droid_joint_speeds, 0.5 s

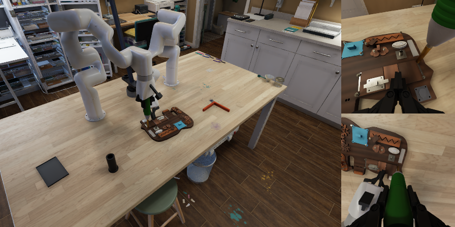R joints 3 -20 26 139 9 58 14, 382 -147 201, 1 -1 -100, 14 -99 1, 37. L joints 51 19 13 137 -113 40 148, 343 -79 46, 73 -26 -63, -33 -94 1, 0. Camera 1099 -630 826, -57 53 -63, 66 75 2

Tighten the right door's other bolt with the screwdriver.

[0.00, 0.00, 0.00, 0.01, 0.00, -0.01, 0.00, 0.99, 0.00, 0.00, 0.00, 0.00, 0.00, 0.00, 0.00, 1.00]
